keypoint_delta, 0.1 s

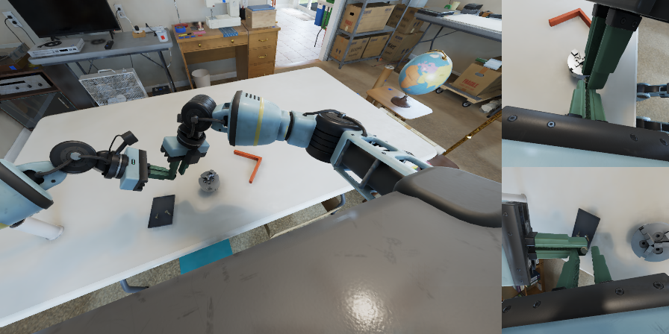R -223 412 293, -50 84 -21, 60 51 61, 20. L -246 426 289, 66 70 27, 38 0 -92, 4. Base. Head -20 53. Camera 578, 0 80 60, 100 0 0

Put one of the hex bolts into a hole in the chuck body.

R500500500512510512488489487 L500500500498500504502500496 B500500500
